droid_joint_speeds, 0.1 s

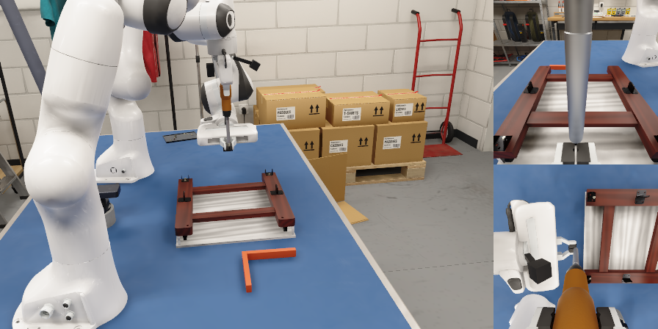R joints 10 21 54 101 -20 66 70, 398 169 329, 3 0 -100, 0 -100 0, 35. L joints -39 14 38 155 82 68 15, 399 182 142, 0 -97 -24, -100 0 0, 2. Camera 319 -1138 618, 9 92 -38, 99 -11 -3

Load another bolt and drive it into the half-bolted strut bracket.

[-0.01, -0.01, -0.01, 0.07, 0.00, -0.06, 0.00, 1.00, 0.00, 0.00, 0.00, 0.00, 0.00, 0.00, 0.00, 1.00]
